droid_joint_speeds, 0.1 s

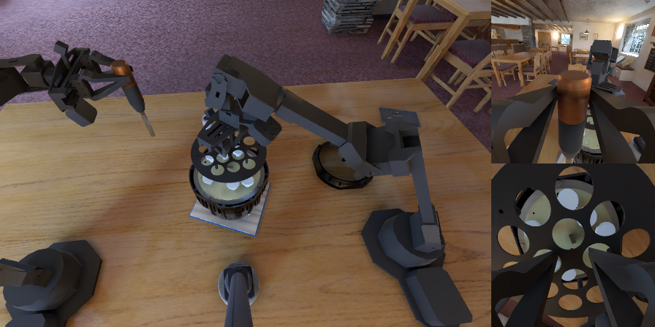R joints 67 35 34 0 110 -163, 261 -5 241, 1 2 -100, 76 -65 -1, 34. L joints 17 -15 108 87 71 88, 330 183 406, 3 -100 -6, -100 -2 -1, 31. Head -6 54. Camera -87 -8 659, 59 -6 -81, -10 -99 0

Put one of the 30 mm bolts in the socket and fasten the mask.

[0.02, 0.00, 0.33, 0.00, -0.24, -0.03, 0.51, 0.00, 0.00, 0.00, 0.00, 0.00, 0.00, 0.61, 0.00, 0.00]
